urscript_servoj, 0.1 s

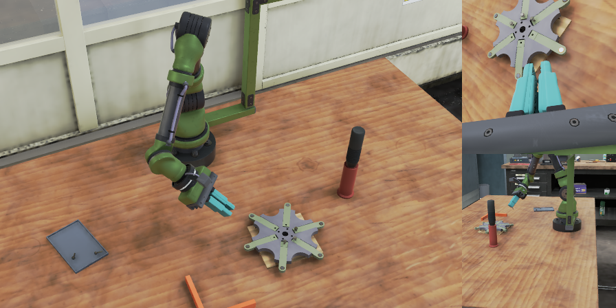R joints 5 19 -33 129 47 77 40, 349 -45 119, 42 61 -67, 61 -74 -29, 8. Camera 1294 -541 1290, -65 35 -68, 45 89 3
servoj([0.0853, 0.3376, -0.5734, 2.2472, 0.8283, 1.3400, 0.6964])
rq_move(233)

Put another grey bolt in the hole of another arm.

servoj([0.0743, 0.3676, -0.4805, 2.3118, 1.0206, 1.3427, 0.4817])
rq_move(254)
